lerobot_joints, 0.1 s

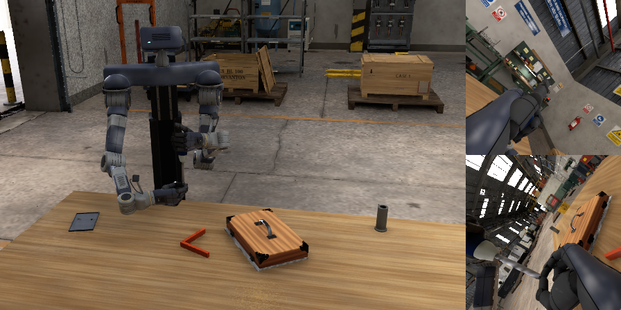R joints 6 44 -31 34 117 -88 -10, 501 48 164, -70 70 12, 70 71 -2, 0, tips 17 40 106, 19 52 108, 6 45 63, -10 43 56, -22 42 51. L joints -21 24 28 101 81 -75 23, 474 -7 363, -25 -97 9, -95 22 -21, 0, tips 64 -96 80, 22 -36 72, 5 -35 73, -11 -33 72, -29 -45 76. Torso joints 554. Base. Camera 2255 -41 946, -92 15 -35, 17 99 -1
{"right_j1.pos": 6.0, "right_j2.pos": 44.4, "right_j3.pos": -30.9, "right_j4.pos": 34.1, "right_j5.pos": 117.3, "right_j6.pos": -88.1, "right_j7.pos": -10.4, "right_grip.pos": 0, "right_thumb_x.pos": 17.3, "right_thumb_y.pos": 40.0, "right_thumb_z.pos": 105.7, "right_index_x.pos": 19.1, "right_index_y.pos": 52.1, "right_index_z.pos": 108.2, "right_middle_x.pos": 6.4, "right_middle_y.pos": 44.5, "right_middle_z.pos": 63.2, "right_ring_x.pos": -9.7, "right_ring_y.pos": 43.1, "right_ring_z.pos": 56.1, "right_little_x.pos": -21.7, "right_little_y.pos": 41.6, "right_little_z.pos": 51.3, "left_j1.pos": -21.4, "left_j2.pos": 24.4, "left_j3.pos": 28.2, "left_j4.pos": 100.6, "left_j5.pos": 81.2, "left_j6.pos": -74.8, "left_j7.pos": 23.2, "left_grip.pos": 0, "left_thumb_x.pos": 63.8, "left_thumb_y.pos": -95.9, "left_thumb_z.pos": 79.6, "left_index_x.pos": 21.8, "left_index_y.pos": -36.2, "left_index_z.pos": 72.4, "left_middle_x.pos": 5.0, "left_middle_y.pos": -34.8, "left_middle_z.pos": 73.0, "left_ring_x.pos": -11.1, "left_ring_y.pos": -33.1, "left_ring_z.pos": 72.0, "left_little_x.pos": -28.7, "left_little_y.pos": -45.3, "left_little_z.pos": 75.7, "t1.pos": 554.1, "forward.pos": 0.0, "left.pos": 0.0, "turn_left.pos": 0.0}

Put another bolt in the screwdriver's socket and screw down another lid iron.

{"right_j1.pos": 6.1, "right_j2.pos": 44.3, "right_j3.pos": -30.9, "right_j4.pos": 34.4, "right_j5.pos": 117.3, "right_j6.pos": -88.1, "right_j7.pos": -10.3, "right_grip.pos": 0, "right_thumb_x.pos": 18.6, "right_thumb_y.pos": 44.4, "right_thumb_z.pos": 103.4, "right_index_x.pos": 20.2, "right_index_y.pos": 47.2, "right_index_z.pos": 104.9, "right_middle_x.pos": 6.4, "right_middle_y.pos": 44.6, "right_middle_z.pos": 63.2, "right_ring_x.pos": -9.8, "right_ring_y.pos": 43.0, "right_ring_z.pos": 56.2, "right_little_x.pos": -21.3, "right_little_y.pos": 41.6, "right_little_z.pos": 51.8, "left_j1.pos": -21.2, "left_j2.pos": 25.1, "left_j3.pos": 27.9, "left_j4.pos": 101.3, "left_j5.pos": 80.5, "left_j6.pos": -75.0, "left_j7.pos": 24.4, "left_grip.pos": 0, "left_thumb_x.pos": 63.9, "left_thumb_y.pos": -95.9, "left_thumb_z.pos": 79.5, "left_index_x.pos": 21.8, "left_index_y.pos": -38.1, "left_index_z.pos": 67.2, "left_middle_x.pos": 5.0, "left_middle_y.pos": -38.0, "left_middle_z.pos": 65.7, "left_ring_x.pos": -11.3, "left_ring_y.pos": -35.5, "left_ring_z.pos": 65.4, "left_little_x.pos": -28.7, "left_little_y.pos": -44.9, "left_little_z.pos": 73.8, "t1.pos": 554.3, "forward.pos": 0.2, "left.pos": 0.2, "turn_left.pos": 0.0}
